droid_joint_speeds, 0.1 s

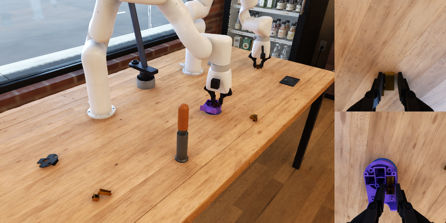R joints 52 21 -11 118 10 41 -71, 442 20 71, -1 4 -100, 97 26 0, 23. L joints 4 21 -53 139 33 32 -131, 318 655 28, 1 0 -100, -82 -57 -1, 31. Camera 1011 -902 645, -59 62 -51, 73 69 0

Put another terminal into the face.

[0.00, 0.00, 0.00, 0.00, 0.00, 0.00, 0.00, 0.74, 0.00, 0.00, 0.00, 0.00, 0.00, 0.00, 0.00, 1.00]
